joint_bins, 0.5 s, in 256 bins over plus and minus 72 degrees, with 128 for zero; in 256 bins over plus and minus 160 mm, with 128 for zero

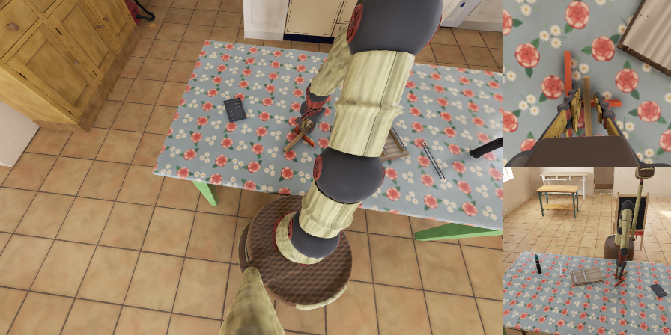R joints 27 23 13 116 -15 21 52, 483 -264 813, 8 -15 -99, -90 -43 -1, 27. Torso joints 141. Base. Camera 33 170 1609, 38 -13 -91, -31 -95 0

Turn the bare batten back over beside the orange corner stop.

128 128 128 128 128 127 128 1 128 128 128 128
